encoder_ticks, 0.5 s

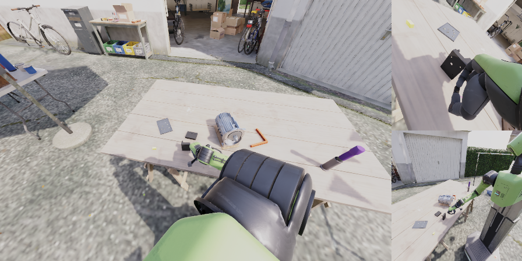R joints -23 33 113 -57 48, 376 -350 56, 6 -5 -100, 90 -43 8, 7, tips 17 31 107, 18 61 108, 7 45 65, -10 42 58. Torso joints 775. Base. Head -48 50. Camera 102 -58 766, 43 -48 -77, -74 -67 0
1785,2424,3336,1405,2594,7,17,31,107,18,61,108,7,45,65,-10,42,58,775,0,0,2048,1502,2616

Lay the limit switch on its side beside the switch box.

1787,2420,3329,1410,2591,3,17,32,105,19,56,106,7,44,66,-10,42,59,798,0,0,2048,1503,2616
